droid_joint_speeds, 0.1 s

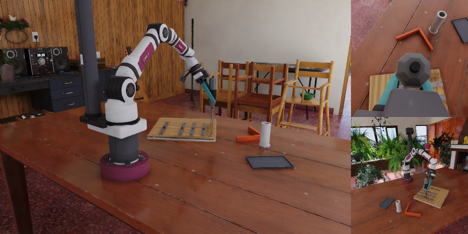R joints -11 49 67 -57 76 76, 543 -22 166, 18 -51 -84, -94 -34 1, 34. Camera -596 -710 457, 75 60 -28, 63 -78 -1

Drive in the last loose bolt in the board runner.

[-0.04, 0.27, -0.52, -0.04, 0.28, -0.23, 0.75]
